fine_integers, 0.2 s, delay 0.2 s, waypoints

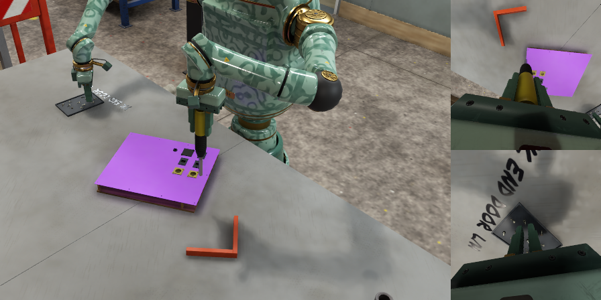R 432 -439 30, 0 0 -100, 57 82 0, 11. L 487 224 274, 0 1 -100, 39 -92 -1, 30. Base. Camera 1139 922 972, -57 -53 -63, -71 71 4
43204,-43917,3010,-9378,-29979,-78,1078,48748,22397,27412,-30730,-6237,40,2998,0,0,0

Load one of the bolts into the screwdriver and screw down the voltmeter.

43139,-44008,3012,-9390,-29985,-78,1177,48977,17571,27416,-30659,-6767,-43,1998,3,-13,2
